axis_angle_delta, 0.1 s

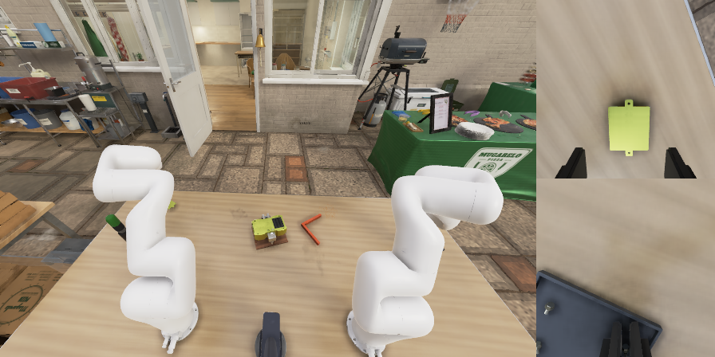R 398 -640 30, -10 4 -99, -33 94 7, 6. L 580 623 92, -1 0 -100, 89 -45 -1, 66. Camera -76 4 816, 75 4 -66, 5 -100 0

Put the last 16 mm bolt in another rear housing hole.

right position: 0.0 0.0 0.3; gripper: 0.5
left position: 0.0 0.0 0.0
